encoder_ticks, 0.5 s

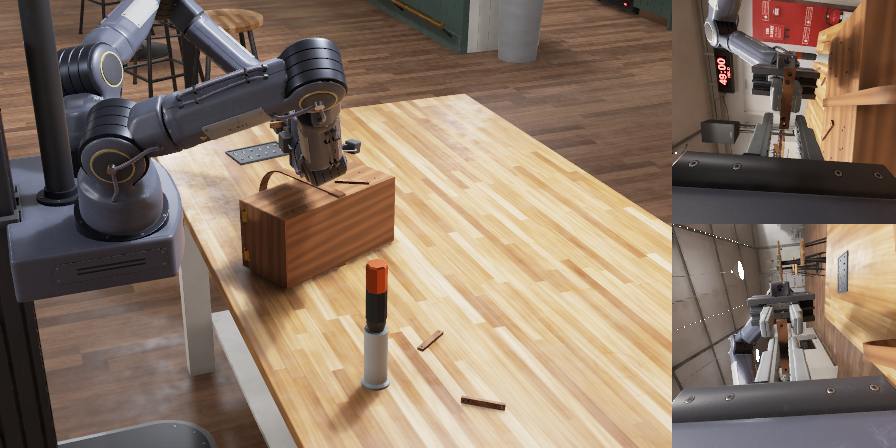R joints 17 62 25 107 74 51 -71, 433 82 1016, 1 100 0, 0 0 -100, 10. L joints 48 60 38 98 36 63 -45, 457 102 1017, 1 -100 -1, 0 1 -100, 25. Torso joints 580. Base. Camera -86 -1660 1673, 30 85 -44, 94 -34 -1
2240,2758,2327,3261,2886,2626,1238,10,2593,2726,2480,3163,2463,2767,1540,25,580,0,0,2048

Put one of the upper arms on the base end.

2240,2758,2327,3261,2886,2626,1238,0,2601,2723,2477,3156,2457,2784,1544,26,580,0,0,2048
